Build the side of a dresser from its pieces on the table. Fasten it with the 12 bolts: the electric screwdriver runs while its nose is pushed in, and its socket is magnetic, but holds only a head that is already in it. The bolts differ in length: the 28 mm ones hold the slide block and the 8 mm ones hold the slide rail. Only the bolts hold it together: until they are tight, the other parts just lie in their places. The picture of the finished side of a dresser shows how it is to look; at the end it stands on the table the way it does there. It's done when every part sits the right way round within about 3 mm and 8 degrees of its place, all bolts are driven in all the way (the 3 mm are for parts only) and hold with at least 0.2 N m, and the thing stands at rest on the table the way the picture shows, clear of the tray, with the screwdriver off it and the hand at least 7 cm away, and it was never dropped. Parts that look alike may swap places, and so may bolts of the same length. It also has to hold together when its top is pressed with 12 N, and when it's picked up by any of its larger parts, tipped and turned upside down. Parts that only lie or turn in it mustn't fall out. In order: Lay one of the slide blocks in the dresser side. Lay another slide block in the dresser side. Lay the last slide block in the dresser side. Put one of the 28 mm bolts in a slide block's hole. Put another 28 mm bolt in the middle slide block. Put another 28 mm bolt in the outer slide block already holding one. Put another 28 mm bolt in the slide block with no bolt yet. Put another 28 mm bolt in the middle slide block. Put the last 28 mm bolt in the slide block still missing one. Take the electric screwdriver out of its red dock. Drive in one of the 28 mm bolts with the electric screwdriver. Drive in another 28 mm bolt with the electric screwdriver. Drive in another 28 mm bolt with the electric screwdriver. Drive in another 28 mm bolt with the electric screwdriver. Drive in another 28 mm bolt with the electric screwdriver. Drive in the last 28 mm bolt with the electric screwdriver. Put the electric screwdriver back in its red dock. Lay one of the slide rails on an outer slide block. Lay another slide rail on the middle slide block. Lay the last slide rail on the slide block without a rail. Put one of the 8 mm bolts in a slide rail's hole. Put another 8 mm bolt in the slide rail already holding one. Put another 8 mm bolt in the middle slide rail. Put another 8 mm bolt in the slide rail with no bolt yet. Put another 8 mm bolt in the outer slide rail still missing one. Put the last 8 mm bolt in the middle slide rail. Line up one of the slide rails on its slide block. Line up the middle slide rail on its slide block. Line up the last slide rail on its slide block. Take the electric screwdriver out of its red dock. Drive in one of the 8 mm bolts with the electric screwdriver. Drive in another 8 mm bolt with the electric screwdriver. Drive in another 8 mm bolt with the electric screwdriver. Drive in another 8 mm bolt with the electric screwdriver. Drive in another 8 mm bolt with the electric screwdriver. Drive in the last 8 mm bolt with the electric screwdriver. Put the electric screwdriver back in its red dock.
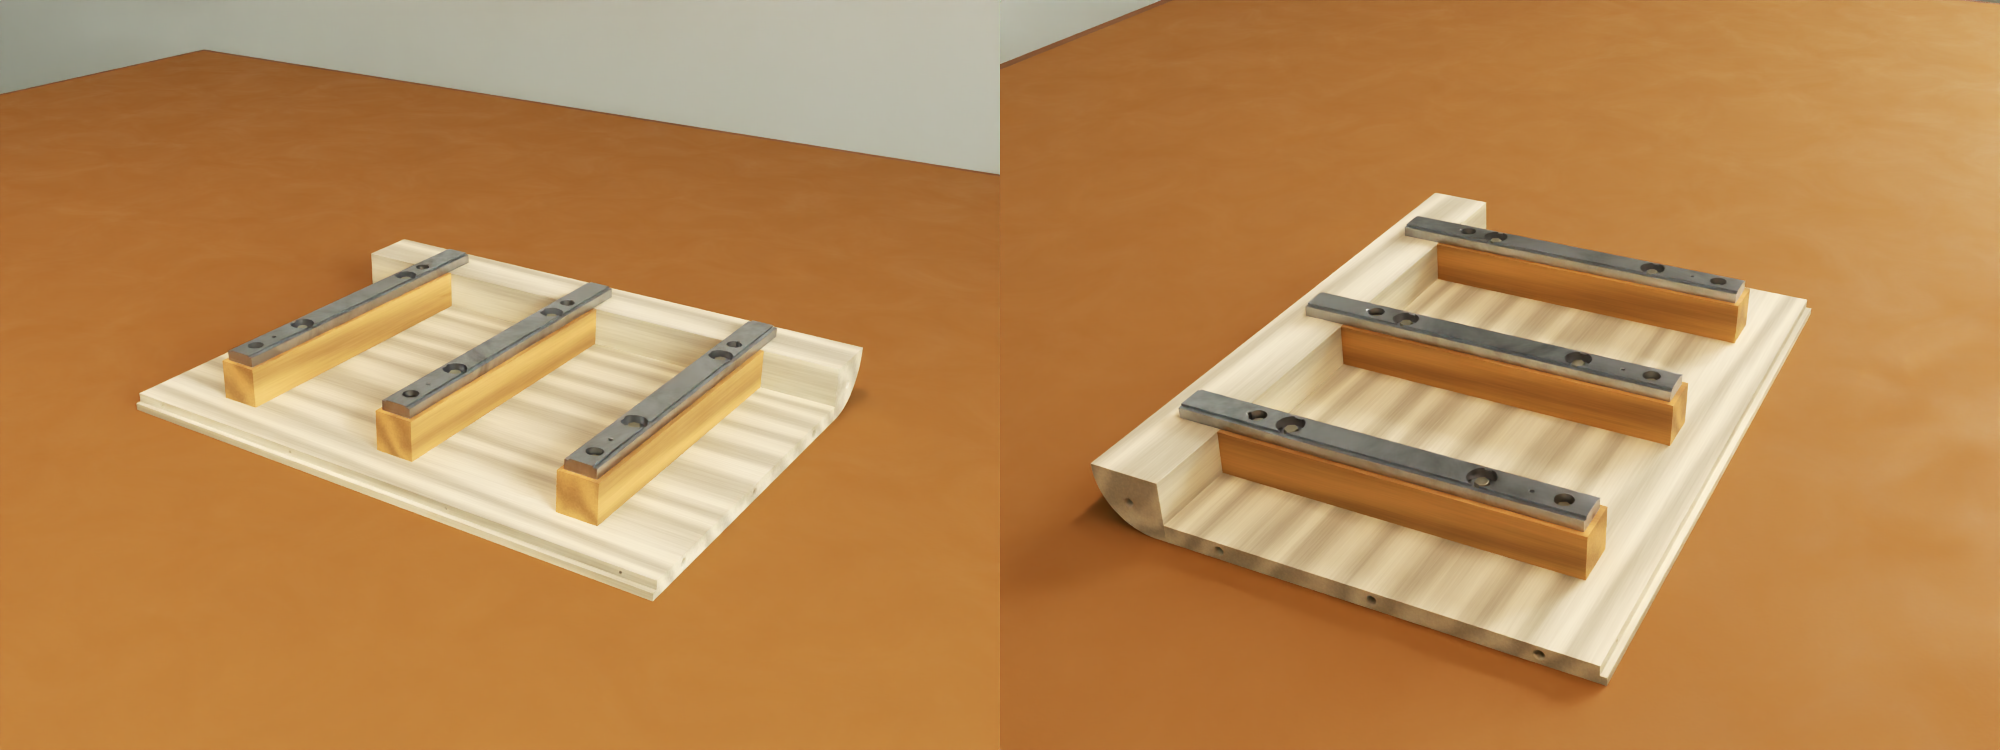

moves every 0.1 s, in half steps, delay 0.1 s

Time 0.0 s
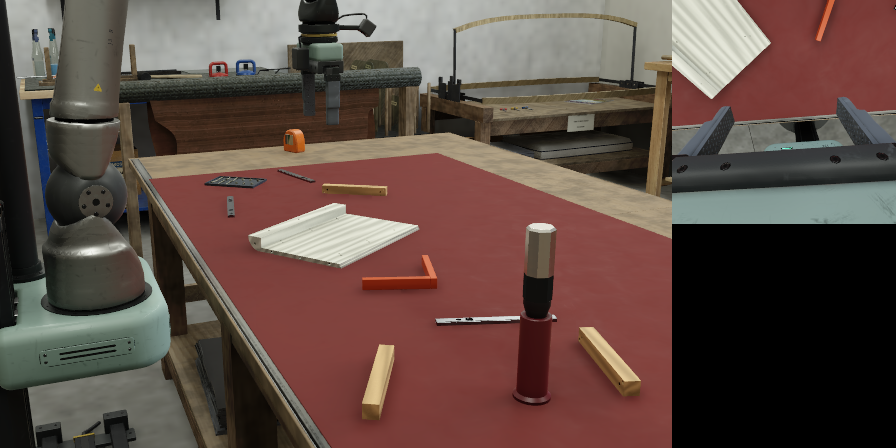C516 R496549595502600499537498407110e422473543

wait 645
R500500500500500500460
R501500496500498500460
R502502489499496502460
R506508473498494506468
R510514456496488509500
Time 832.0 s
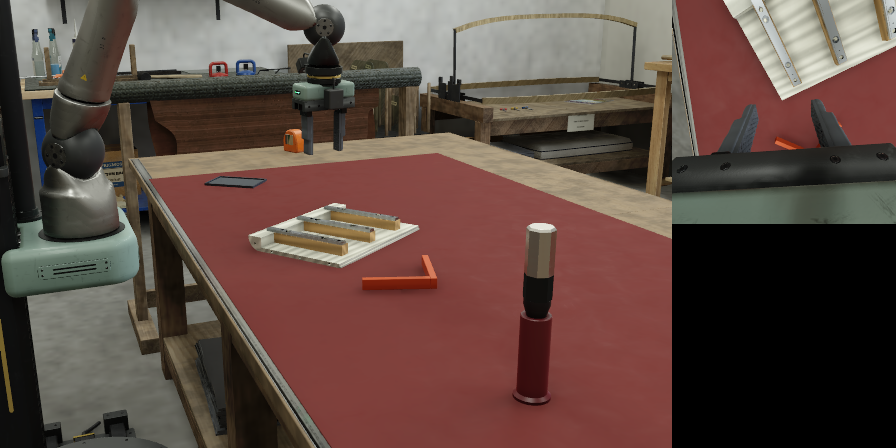C516 R495568619498600507586498550056e413480614

R525498466502530501500
R522500474502526501500
R516502479502522501500
R511502488502514501500
R506502492500508500500
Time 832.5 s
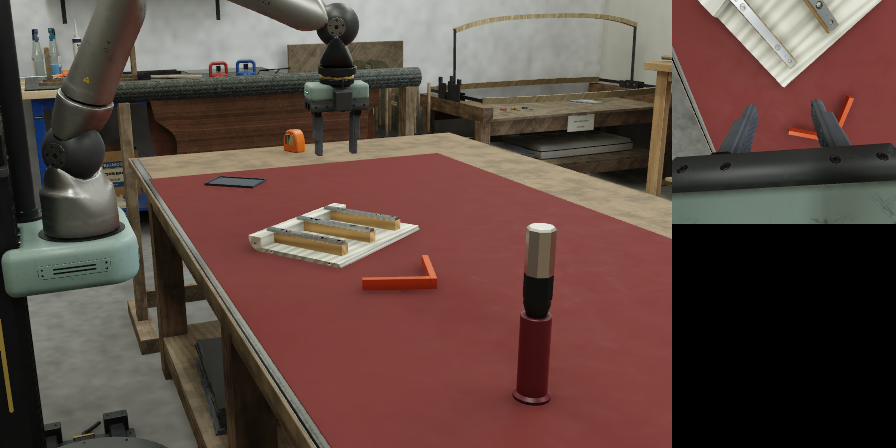C516 R500568613499600509595499530056e417483612

hold
hold
hold
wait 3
B500495500
B500486500
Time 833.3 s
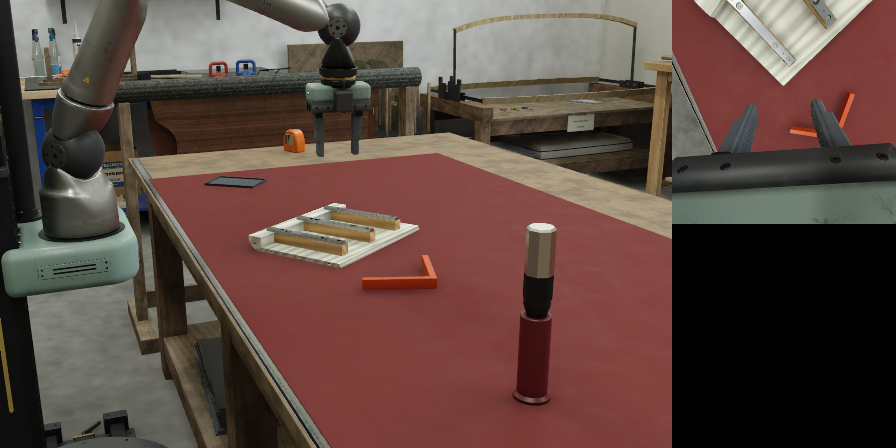C516 R500568613499600509596498529056e418483611

B500476500
B500467500
B499459501
B499452501
B500446500
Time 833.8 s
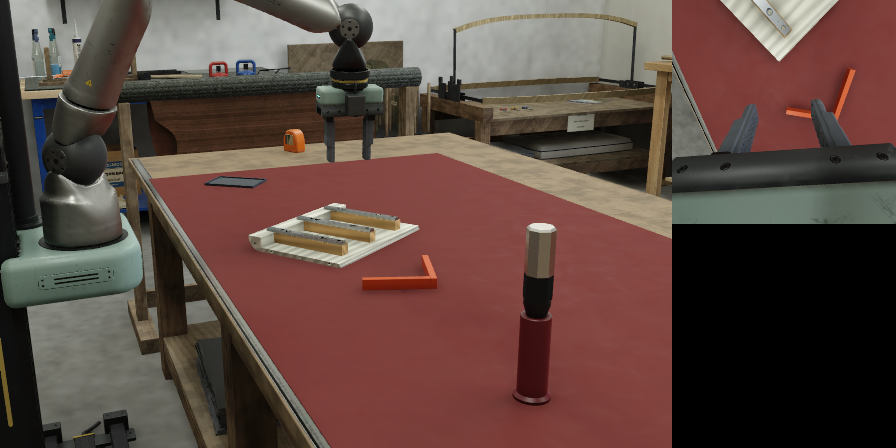C516 R507568595499600509596498529056e424483594

B499441500
B499436500
B500433501
B499432501
B499432501
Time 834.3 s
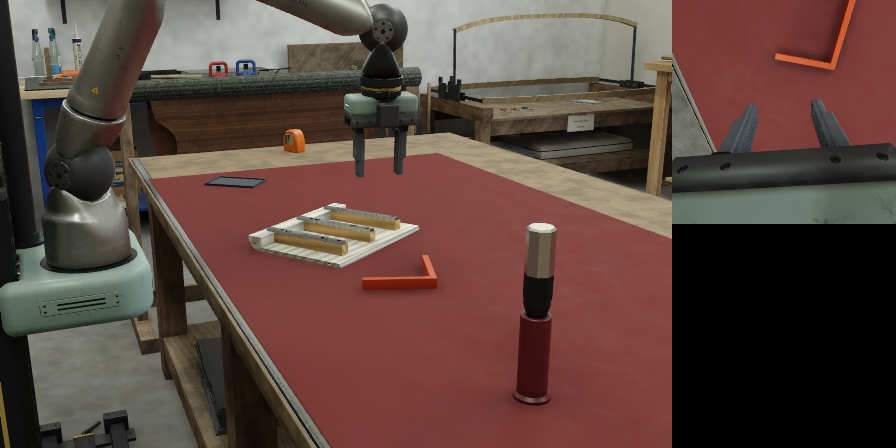C516 R520569562499600509596499529056e437483561

B499433500
B499435500
B499438500
B499442501
B499449501
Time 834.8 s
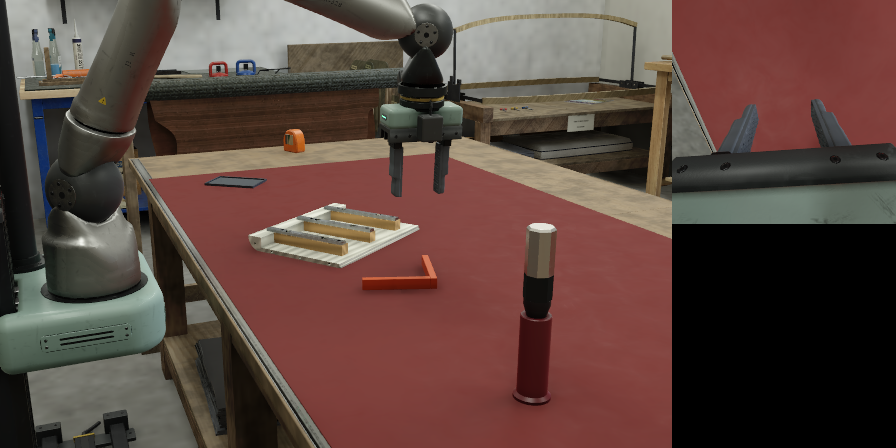C516 R532568529499600509596498529056e449483528

B499456500
B500464500
B500471500
B499480500
B500490500
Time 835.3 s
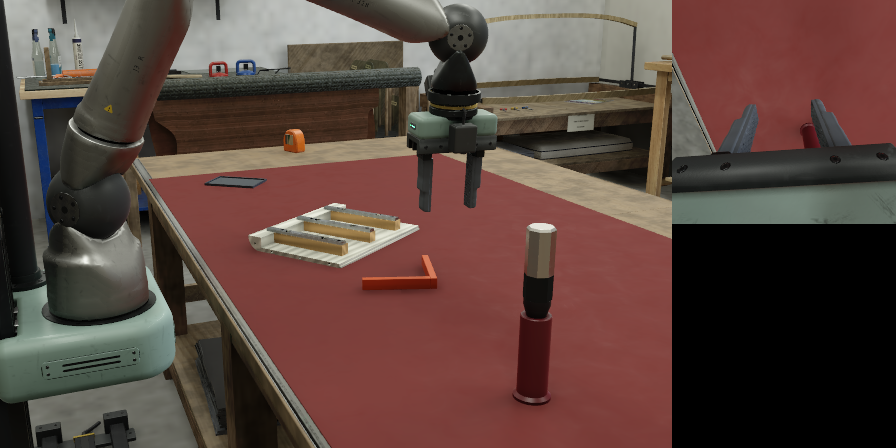C516 R539569512499600509596499529056e456483510

hold
hold
hold
hold
hold
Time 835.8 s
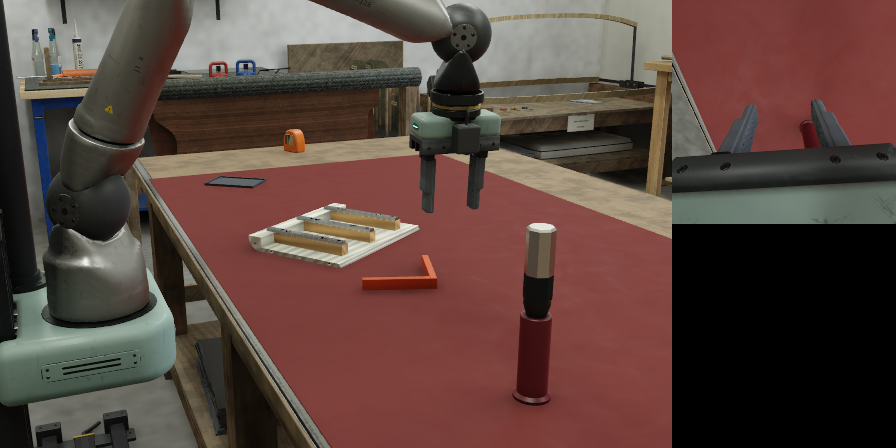C516 R539568511499600509596498529056e456483510

hold
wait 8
R501498498500502500500
R503492495500504500500
R509484487502512501500
R515478481502518501500
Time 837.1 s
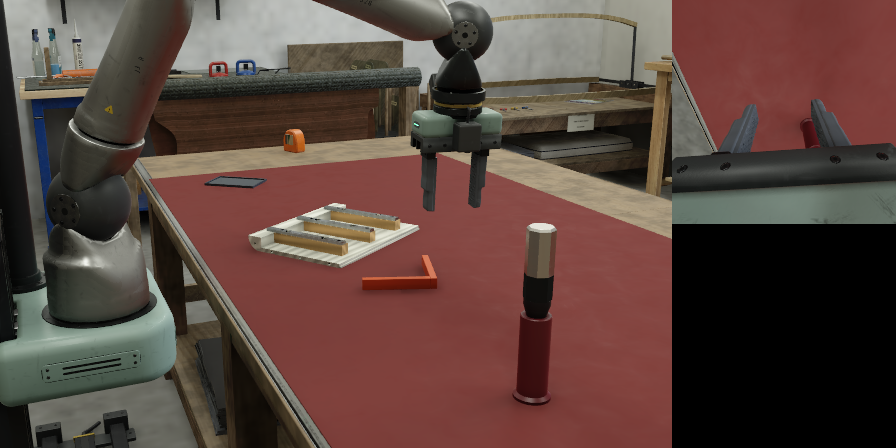C516 R540567510499600509597499525056e457483510

R520474473503526499500
R525470466503532499500
R525472462504534501500
R527478463504534501500
R527480463503536499500
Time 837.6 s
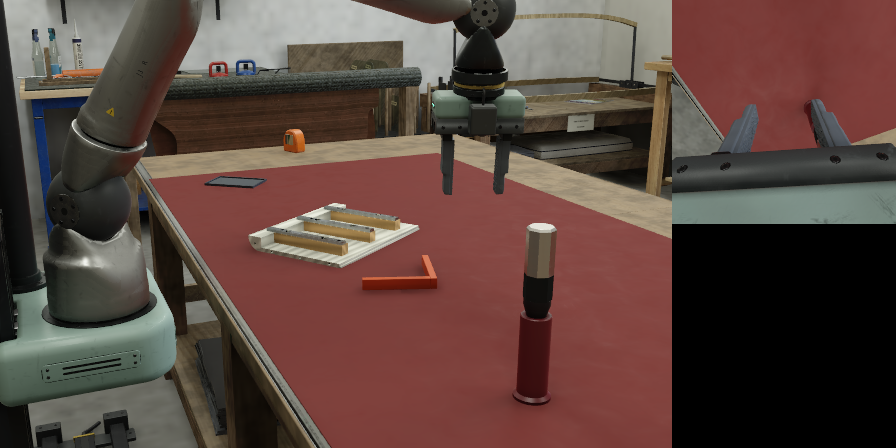C516 R547559502502599512600499496056e460486507

R527482463503536499500
R528486461503534499500
R530490462504534498500
R530492462504536498500
R528494461503536499500
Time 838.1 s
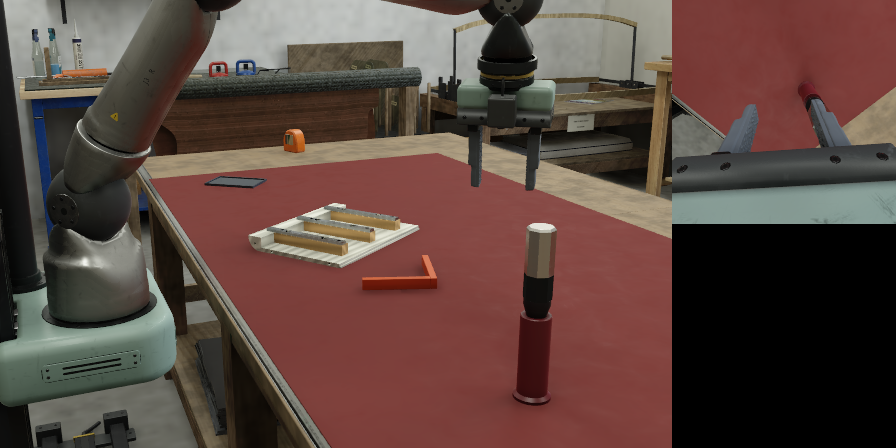C516 R555556492507599514593499463056e466490503

R527500463503534499500
R529504464502534497500
R525510466502532497500
R522520471501526498500
R515524481501518498500
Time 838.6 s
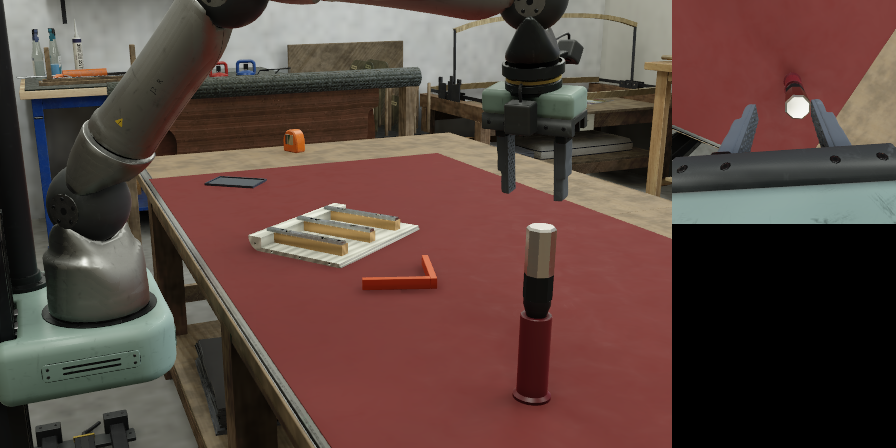C516 R563558482512598513577499437056e471495500

R509524489501512498500
R503518492
R502510497500502500500
R501504498
hold
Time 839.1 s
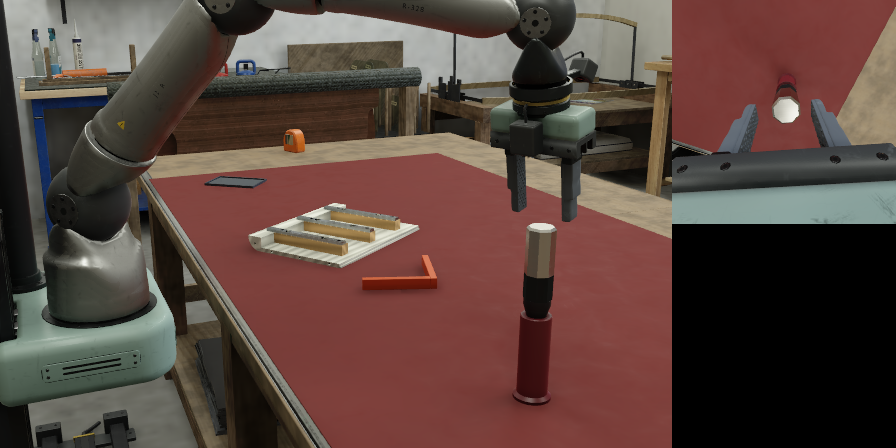C516 R565562481514598513573499432056e473496499

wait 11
R500502500
R500508500
R500518500
R500530500
R501540498
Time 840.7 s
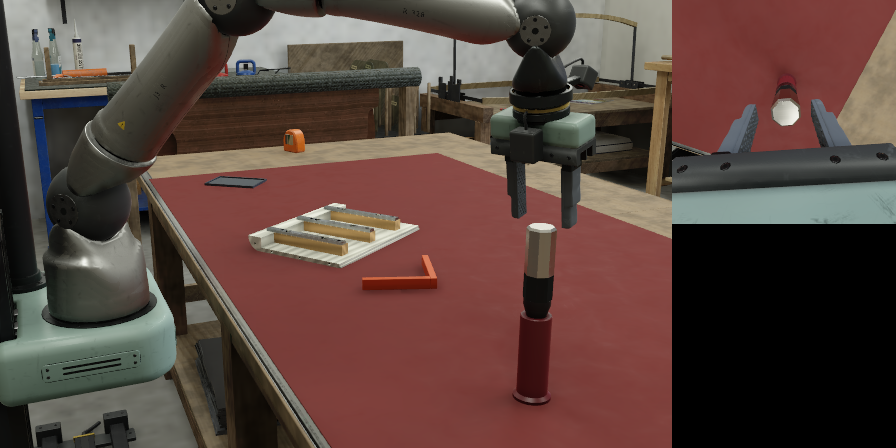C516 R565566481514598513574499432056e473497499

R501546498
R500548500
R500544500
R500536500
R500522500
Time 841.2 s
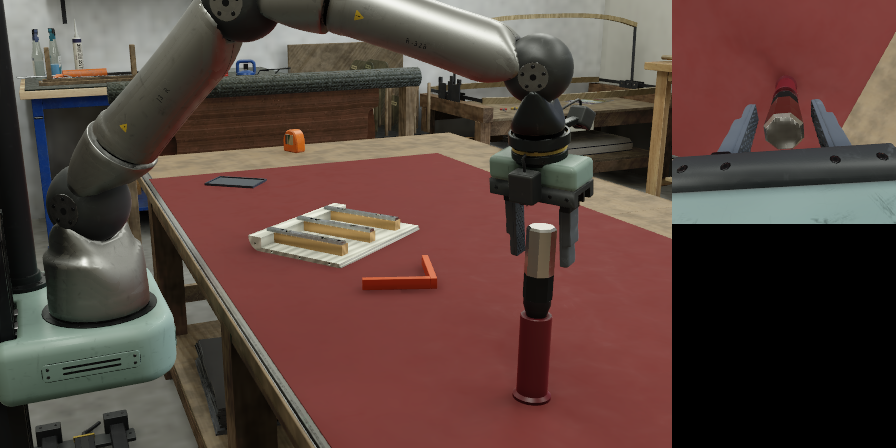C516 R565577480514598513574499432056e475499498

R500510500
R498504499
hold
R500500500
R500500500500500500460
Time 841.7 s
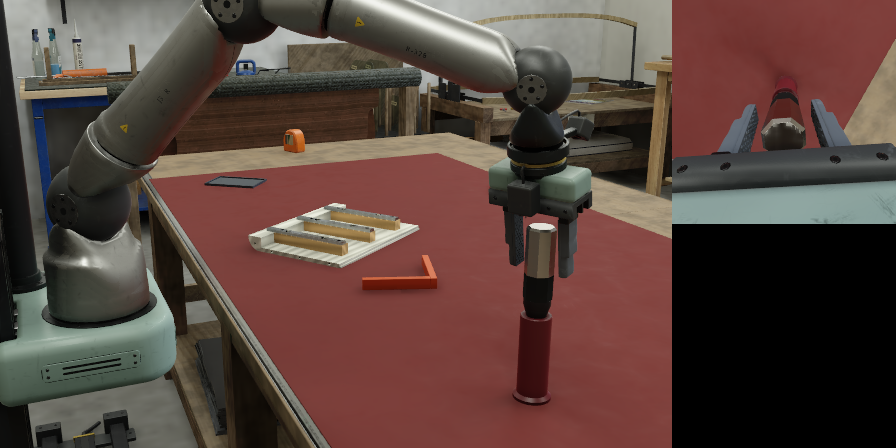C516 R565579480514598513574499432056e475499498

R500500500500500500460
R500500500500500500461
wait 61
R500498500
R500494500
R500484500
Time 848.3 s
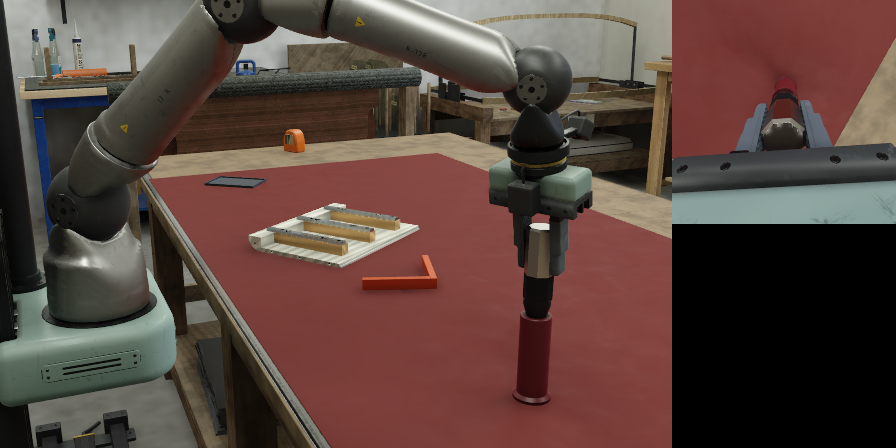C516 R565579480514598513574499432033e475499498

R500470500
R500454500
R500442500
R500430500
R499424497
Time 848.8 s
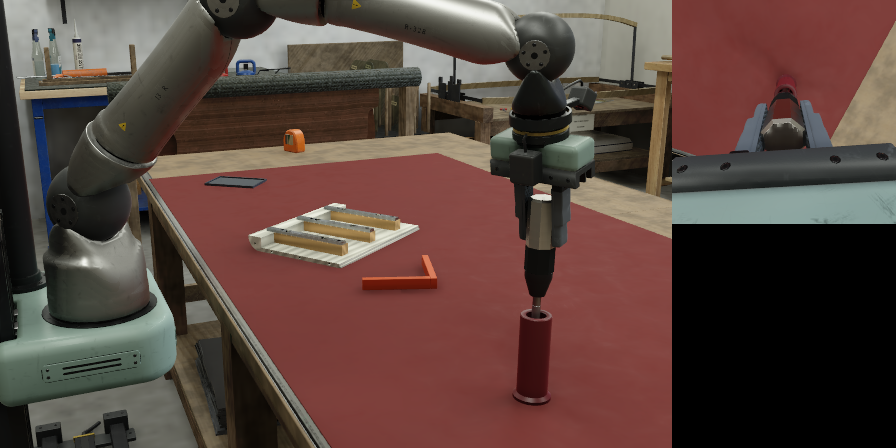C516 R565566480514598513574499432033e473497499

R498422499
R496422502
R486430510500502500500
R475444517498504499500
R463464523498506499500
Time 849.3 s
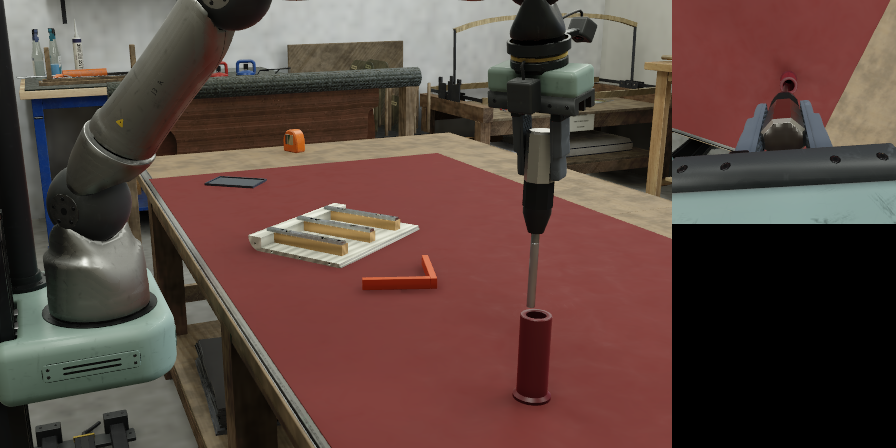C516 R562547482514598512572498431033e469493501

R458486530499508502500
R467500524
R480504516500504500500
R491502506
hold
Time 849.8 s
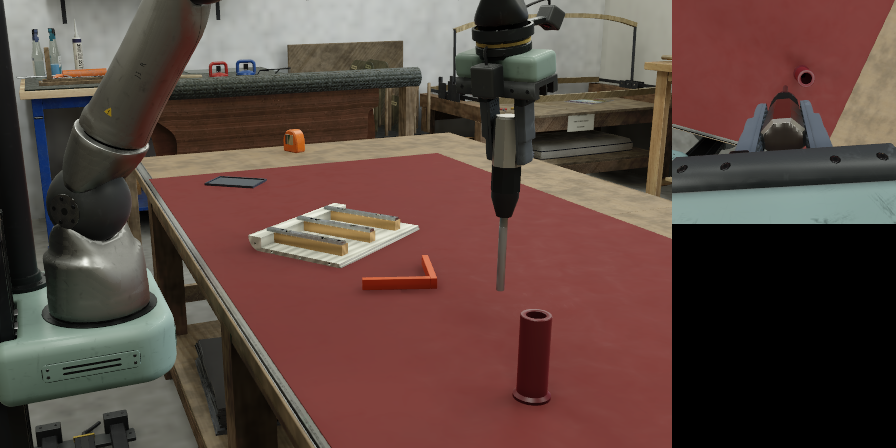C516 R554546487515598511569498428033e461486505

hold
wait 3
B500504500
B500510500
R499498502 B500518500
B500525500
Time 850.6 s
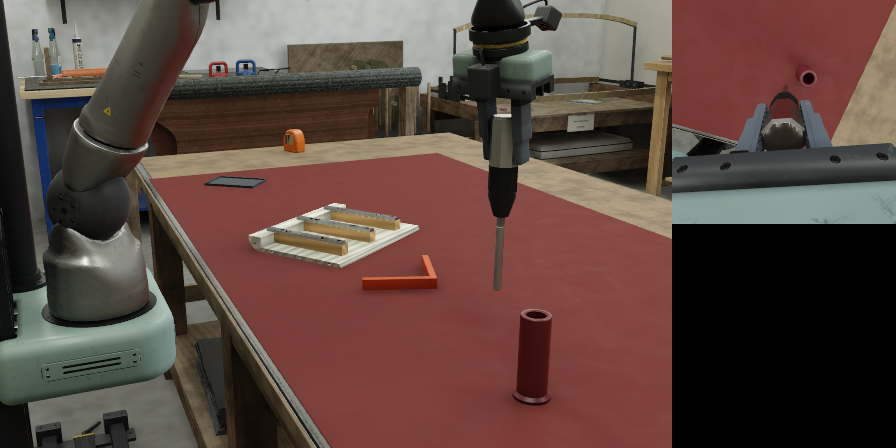C516 R554546490514598511569498428033e460487509

B500532500
B501539500
B501545500
B501550500
B501555500
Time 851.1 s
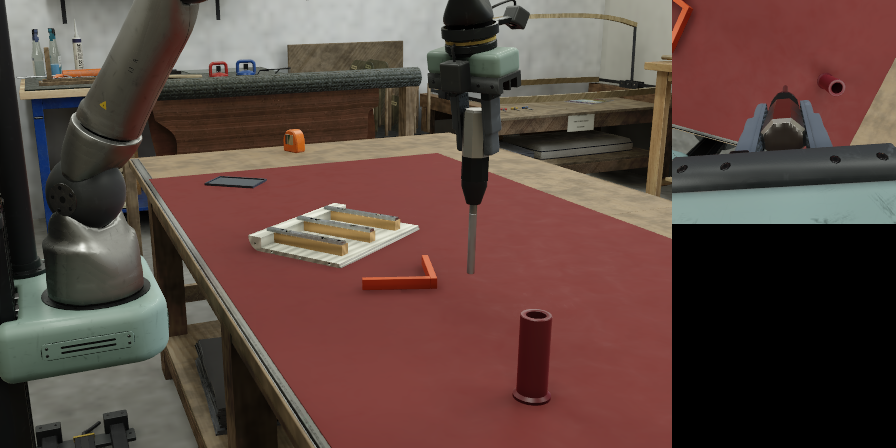C516 R546547509514598511569498428033e452487530

B501559500
B501563500
B501566500
B501569500
B501570500
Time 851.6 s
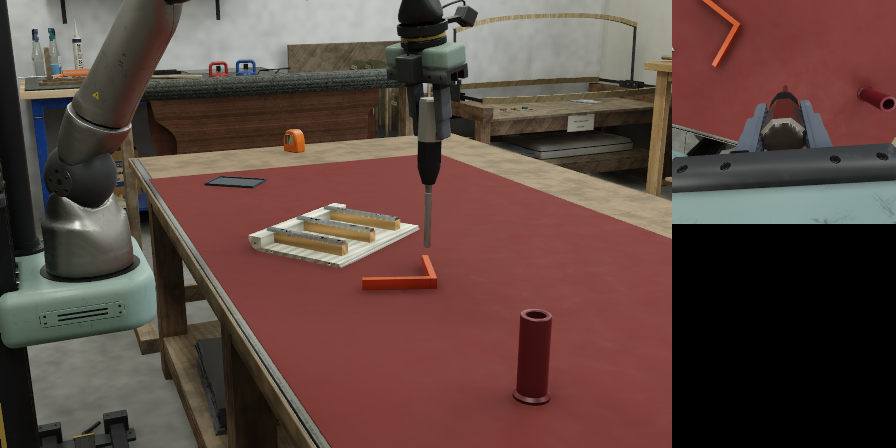C516 R534546541514598511569498428033e439487563

B501571500
B501571500
B501570500
B501568500
B502566500
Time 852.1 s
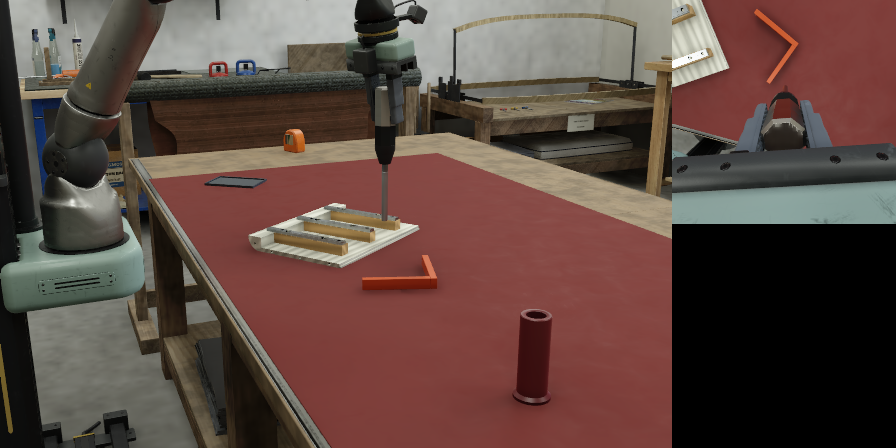C516 R520547578514598511569498428033e426487599

B501563500
B500560500
B501556500
B501550500
B501544500
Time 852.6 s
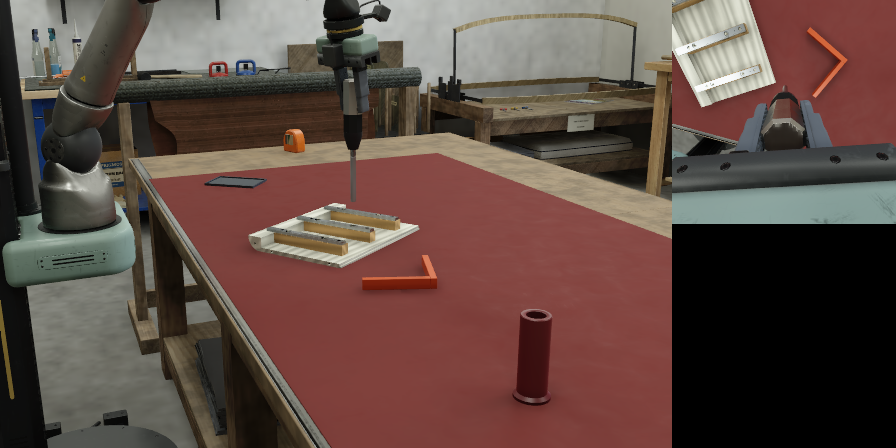C516 R509547609514598511569498428033e414487629

B501538500
B500532500
B500526500
B501519500
B501511500
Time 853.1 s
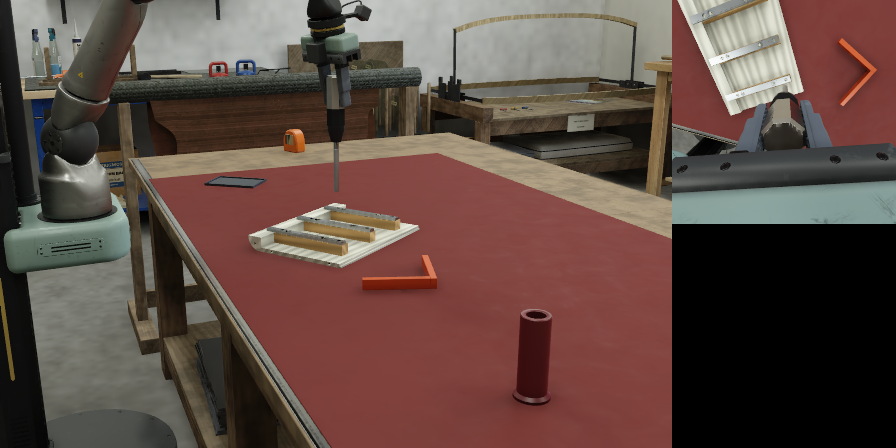C516 R502546626514598511569498428033e409487644

hold
hold
hold
hold
hold
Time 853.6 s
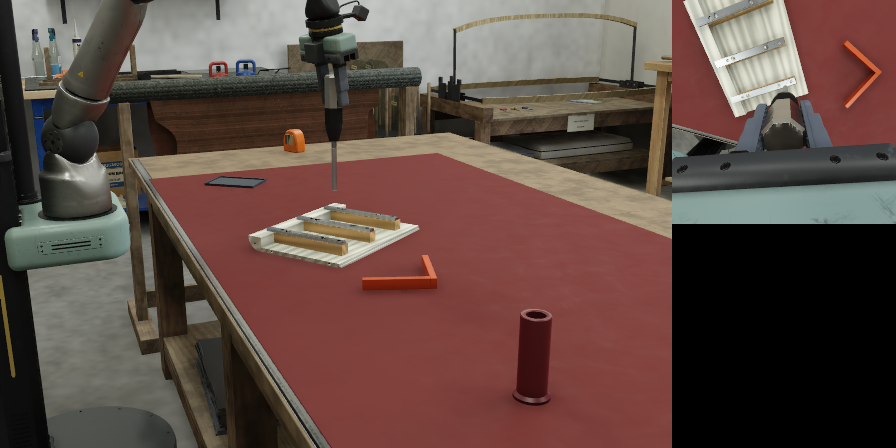C516 R502547627514598511569498428033e408487645

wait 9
R497502501
R496506502
R491522506500502500500
R483546511
R482564512500502500500
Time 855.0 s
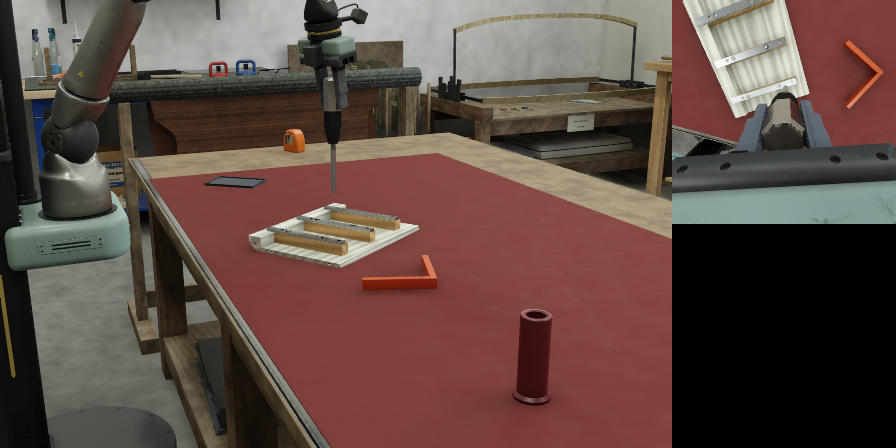C516 R500551628515598511568498427033e407485646

R484572509499504502500
R488566507
R493550503
R497528501
R499512502
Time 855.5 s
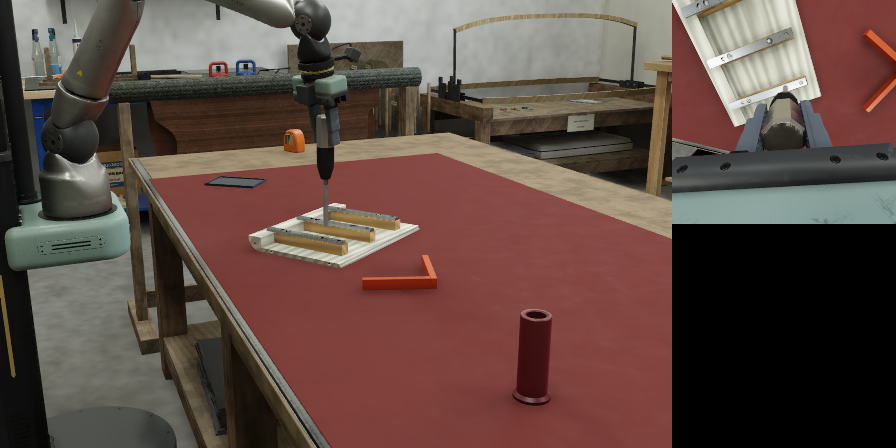C516 R497568630514598510567498426033e407486646

R499504502
hold
hold
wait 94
R499498497
R498500496
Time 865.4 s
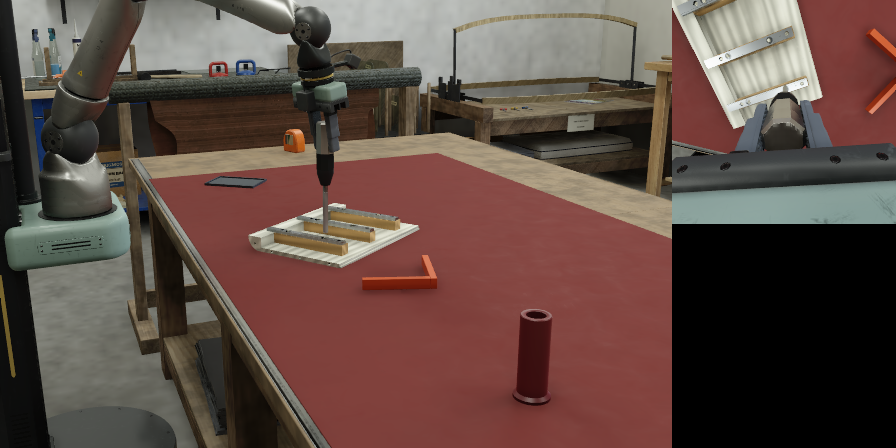C516 R497569630514598510567498426033e407486646

R498504496
R496504495
R496504495
R498504496
R500504500
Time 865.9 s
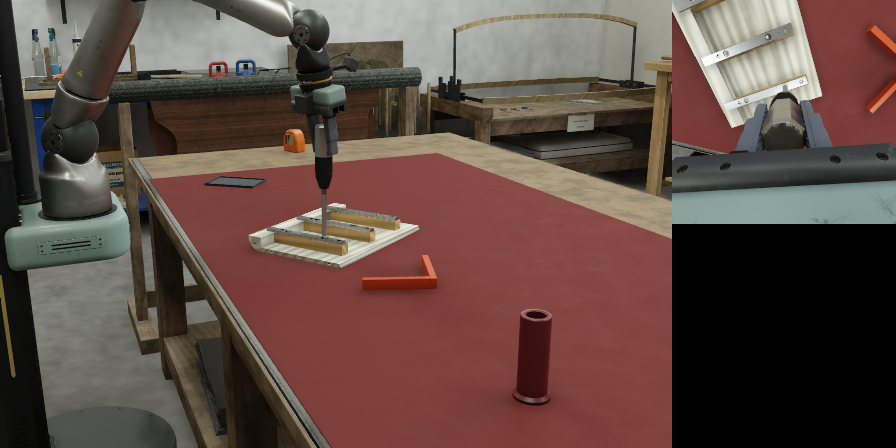C516 R497571629514598510567498426033e407486646

R500504500
R500502500
R500504500
R500506500
R500506500
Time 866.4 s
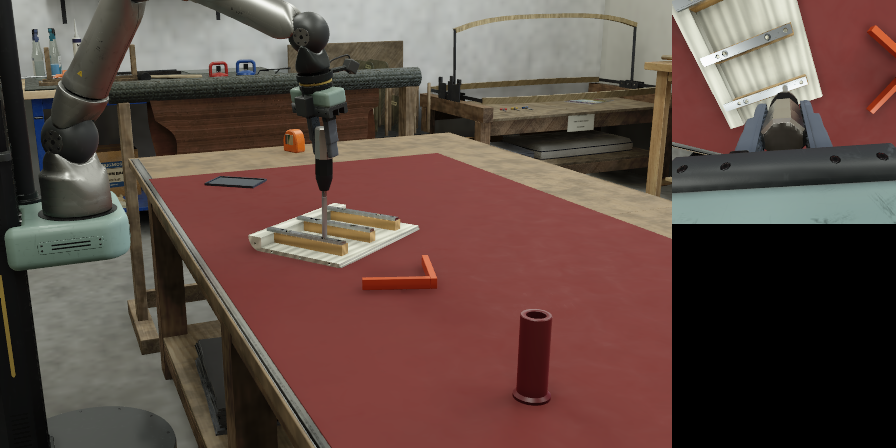C516 R497571629514598510567498426033e407486646

R500508500
R499508502
R499510502
R499512502
R500508500
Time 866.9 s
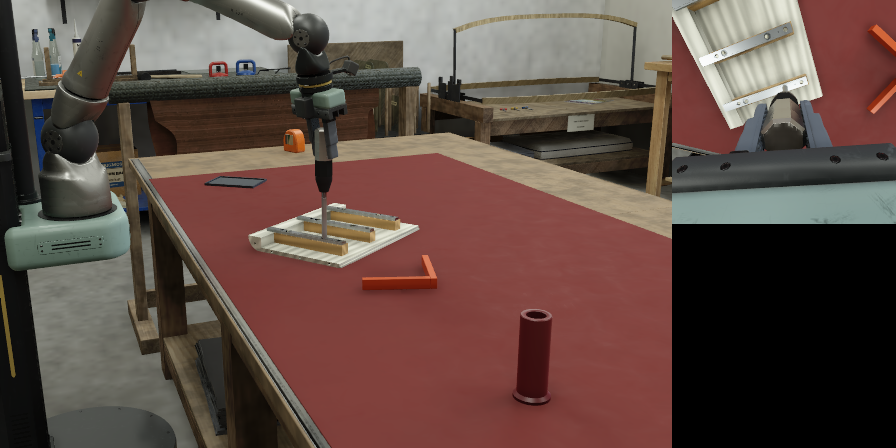C516 R497572629514599510567498426033e408486646

R500506500
R500508500
hold
R500508500
hold
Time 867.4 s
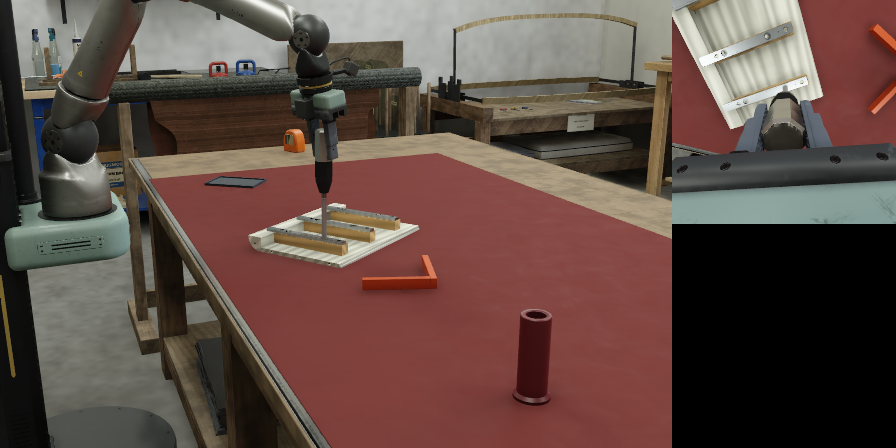C516 R497573629514599510567498426033e408486645

R500510500
hold
hold
hold
hold
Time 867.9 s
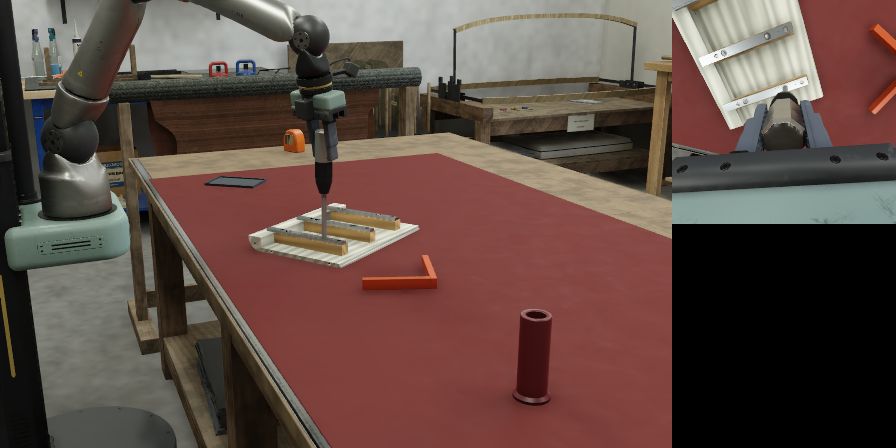C516 R497573629514598510567498426033e408486645

R499510502
hold
hold
R500510500
hold
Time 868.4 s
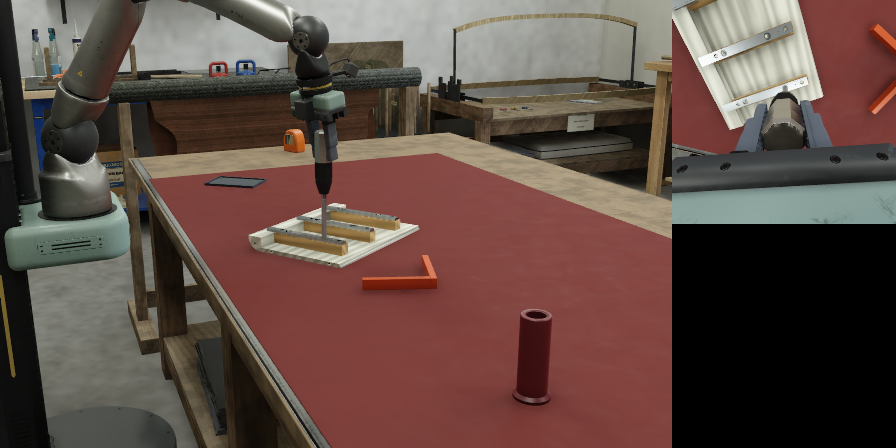C516 R496573629514598510567498426033e408486646

R500510500
hold
R500510500
hold
R500510500
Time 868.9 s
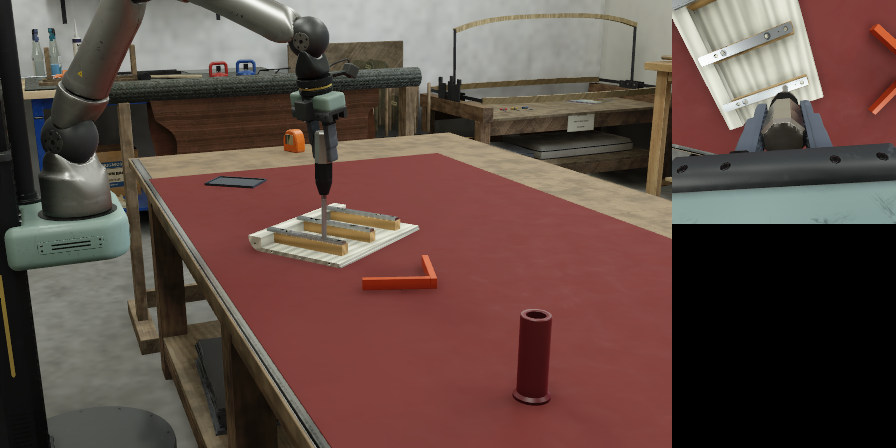C516 R496573629514598510567498426033e408486645

hold
R500512500
hold
hold
R500498500
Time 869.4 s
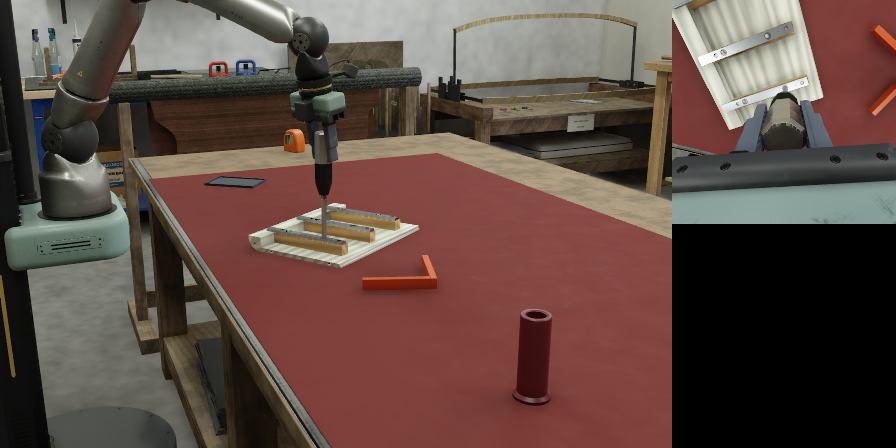C516 R496574629514598510567498426034e408486645

hold
R500504500
hold
hold
hold
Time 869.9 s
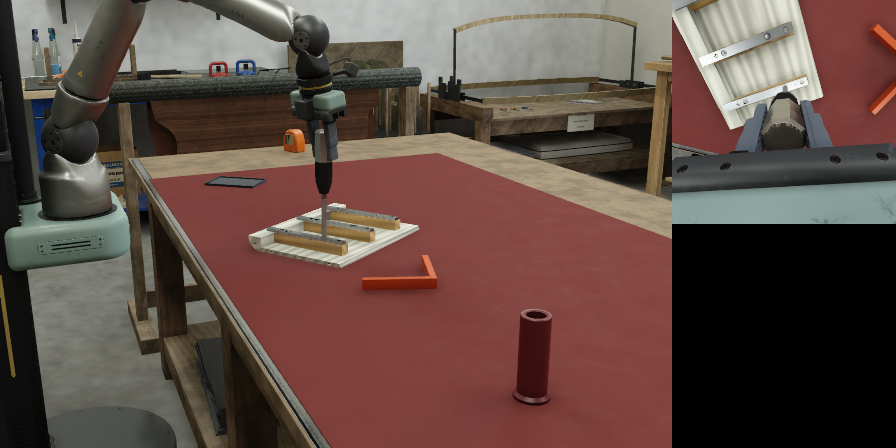C516 R497573629514598510567498426034e408486645

hold
hold
hold
hold
R500506500
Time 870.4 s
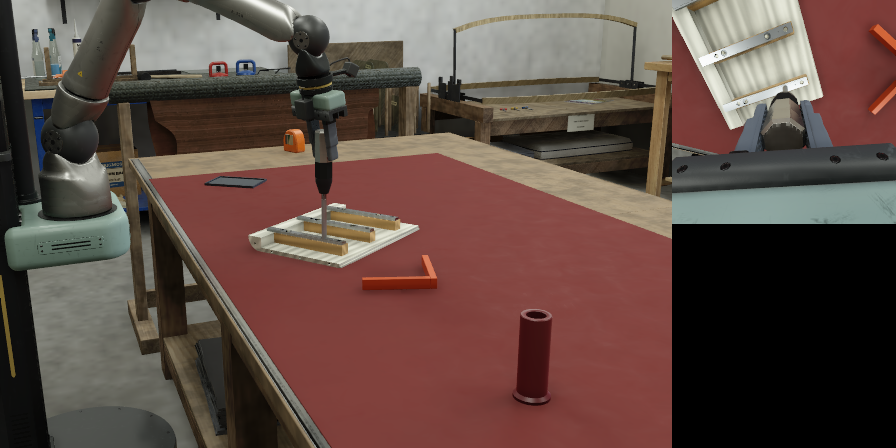C516 R497573629514598510567498426034e408486645

R500508500
hold
R500508500
hold
hold
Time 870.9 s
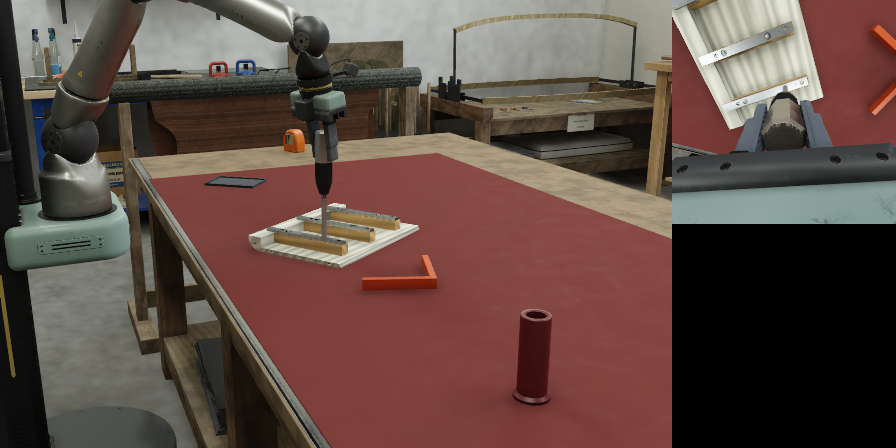C516 R497573629514598510567498426034e408486645

hold
hold
hold
hold
hold
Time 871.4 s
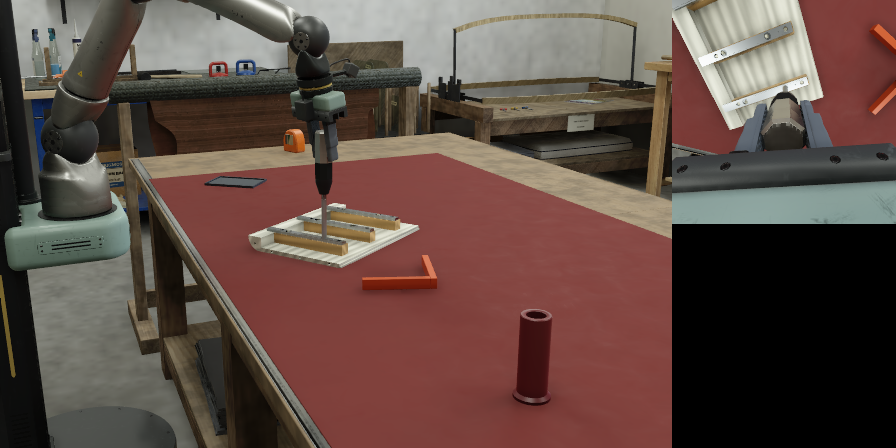C516 R497573629514598510567498426034e408486645

hold
hold
hold
hold
hold
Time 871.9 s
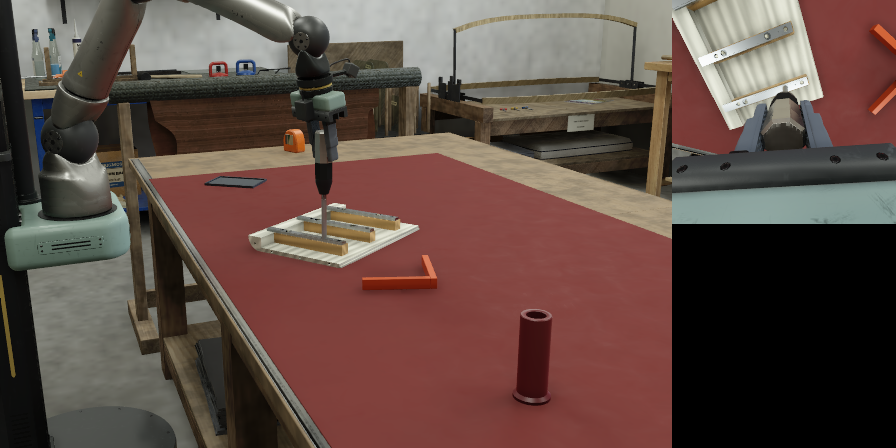C516 R497573629514598510567498426034e408486645

hold
hold
hold
hold
hold
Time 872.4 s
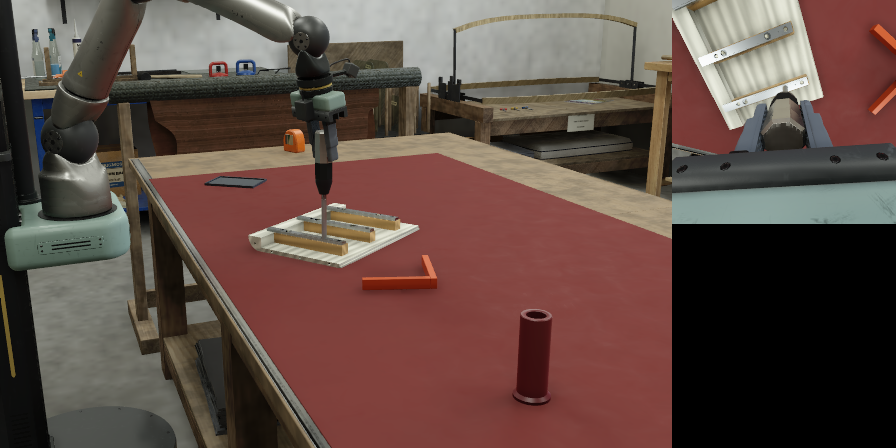C516 R497573629514598510567498426034e408486645

hold
hold
hold
hold
hold
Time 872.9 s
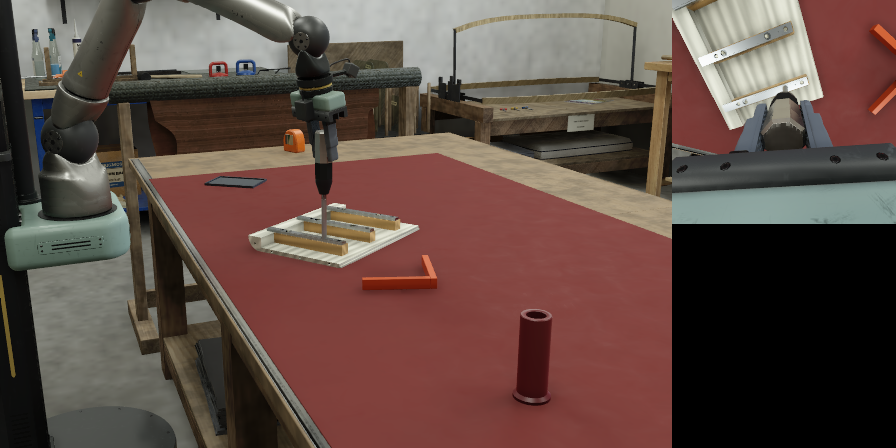C516 R497573629514598510567498426034e408486645

hold
hold
hold
hold
hold
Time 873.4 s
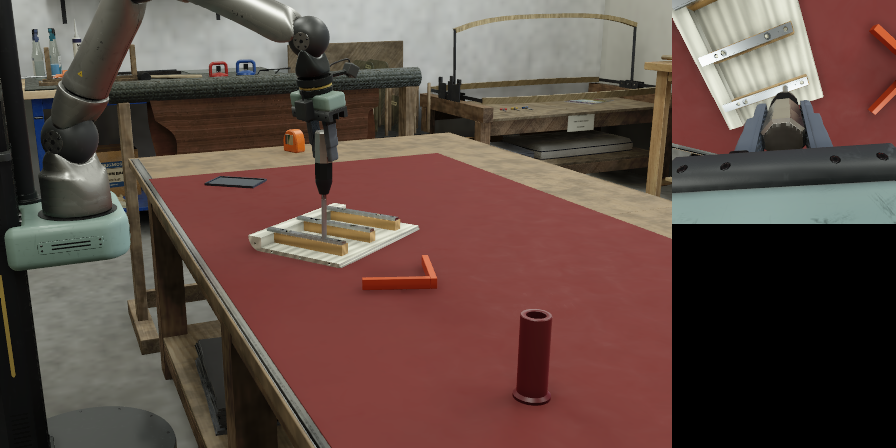C516 R497573629514598510567498426034e408486645

hold
hold
hold
hold
hold
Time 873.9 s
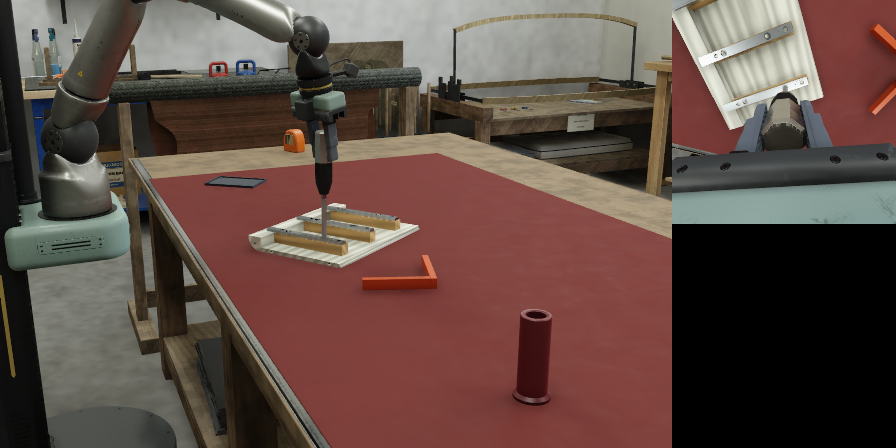C516 R497573629514598510567498426034e408486645

hold
hold
hold
hold
hold
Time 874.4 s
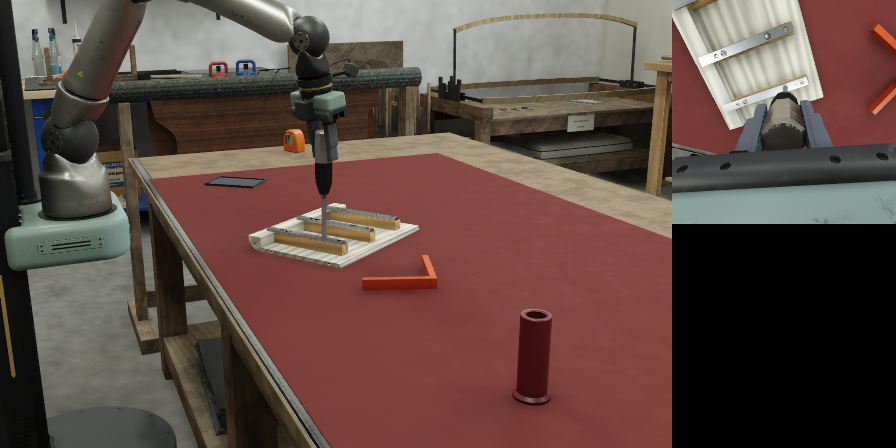C516 R497573629514598510567498426034e408486645

hold
hold
hold
hold
hold
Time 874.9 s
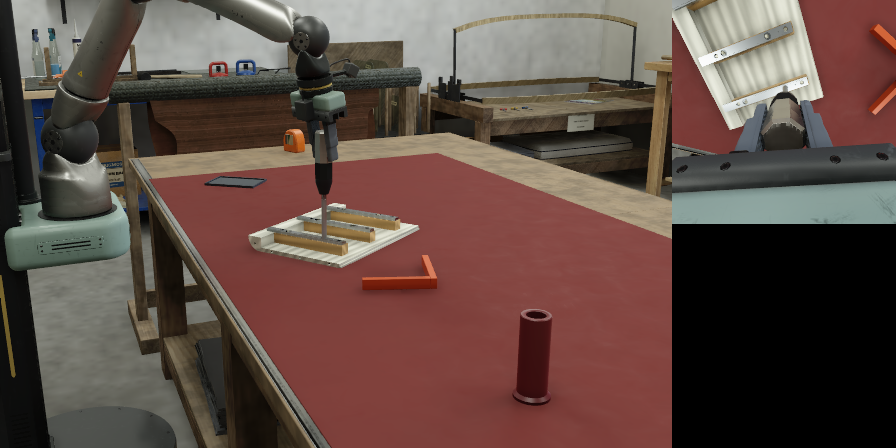C516 R497573629514598510567498426034e408486645

hold
hold
hold
hold
hold
